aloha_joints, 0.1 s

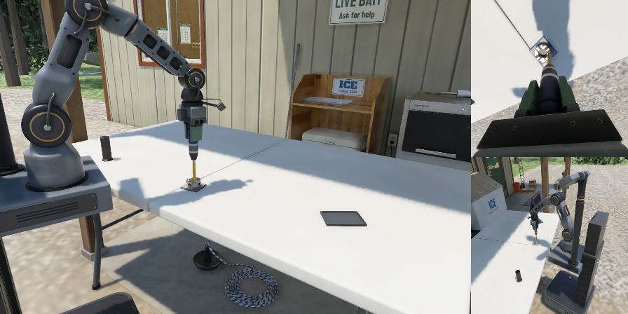R joints 4 18 111 1 51 -4, 474 -25 196, -1 1 -100, 0 -100 -1, 33. Torso joints 480. Base. Camera 25 -971 475, 52 79 -32, 84 -55 0
[0.065, 0.319, 1.940, 0.012, 0.885, -0.069, 0.35, 0.480, 0.000, 0.000, 0.000]

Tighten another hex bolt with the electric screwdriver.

[0.027, 0.303, 1.958, -0.044, 0.873, 0.005, 0.00, 0.480, 0.000, 0.000, 0.000]
